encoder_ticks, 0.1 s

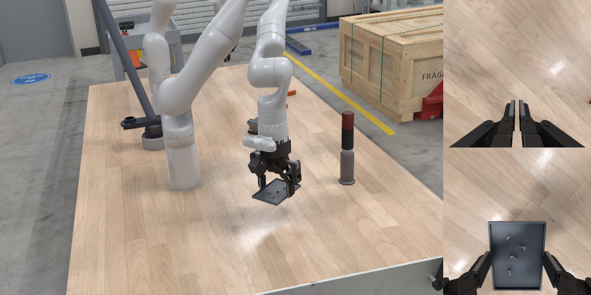R joints -4 43 72 126 -55 53 -31, 272 -596 88, 0 0 -100, -64 77 0, 78. L joints -8 23 32 114 -16 48 5, 381 530 153, 0 0 -100, 70 -72 0, 6. Camera -45 -1741 753, 14 90 -41, 98 -20 -9
2006,2538,2870,3482,1427,2652,1700,78,1956,2306,2414,3341,1866,2595,2105,6

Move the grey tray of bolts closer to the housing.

2111,2516,2904,3542,1425,2631,1672,68,1956,2308,2414,3338,1867,2598,2104,8
